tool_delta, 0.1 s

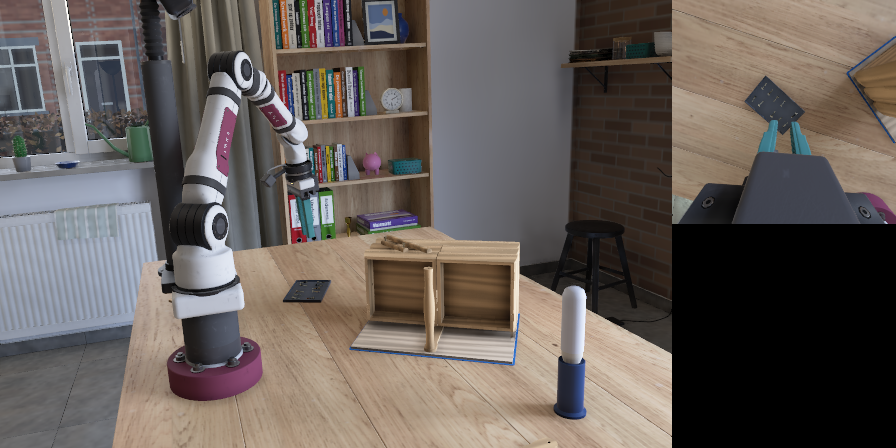R -89 353 1404, 8 99 12, 46 7 -89, 18. Camera 523, -1 23 97, 100 6 0

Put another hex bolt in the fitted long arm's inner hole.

R483481526500497518500
